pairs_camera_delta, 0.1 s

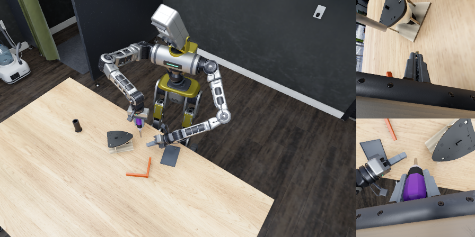R -221 31 1551, -4 65 76, -98 -17 8, 32. L -181 164 1680, -86 31 40, 48 27 83, 2. Base. Camera 2222, 5 -64 -76

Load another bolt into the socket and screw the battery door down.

R: position x=+0 y=-1 z=-1 rotation rx=-0.1 ry=-0.1 rz=+0.0 grip=-31 | L: position x=-10 y=-7 z=+0 rotation rx=+16.1 ry=-9.5 rz=-3.0 grip=+3 | base forward=+0 left=+0 turn_left=+0.0
